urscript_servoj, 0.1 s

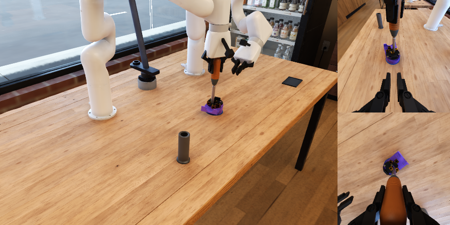R joints 29 5 18 113 -3 62 73, 407 23 218, 3 -1 -100, -42 -91 0, 35. L joints -33 -3 24 146 63 71 -140, 409 204 154, 0 -84 -54, -100 -1 1, 13. Camera 1011 -902 645, -59 62 -51, 73 69 0
servoj([0.5089, 0.0882, 0.3065, 1.9738, -0.0579, 1.0734, 1.2754]) # right
rq_move(155) # right
servoj([-0.5796, -0.0548, 0.4129, 2.5444, 1.1014, 1.2391, -2.4503]) # left
rq_move(218) # left

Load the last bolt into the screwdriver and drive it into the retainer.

servoj([0.5080, 0.0861, 0.3059, 1.9973, -0.0561, 1.0456, 1.2760]) # right
rq_move(254) # right
